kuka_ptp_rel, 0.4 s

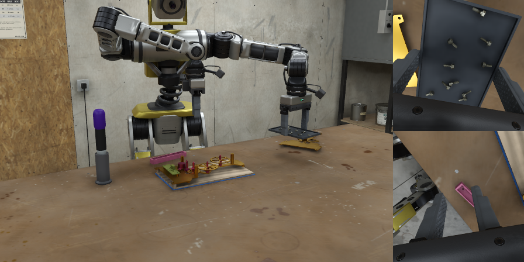R joints 109 6 -110 100 -73 69 1, 365 41 157, -1 2 -100, 100 -7 -1, 34. L joints 69 65 -74 94 -99 88 54, 448 369 98, 0 1 -100, 44 -90 0, 96. Torso joints 373. Base. Camera 1698 -257 450, -94 21 -25, 22 98 -1

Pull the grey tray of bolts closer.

L: PTP_REL {A1 -2.67, A2 -1.62, A3 -1.07, A4 8.29, A5 -2.53, A6 -1.48, A7 9.96}
L: GRIP(85.7)
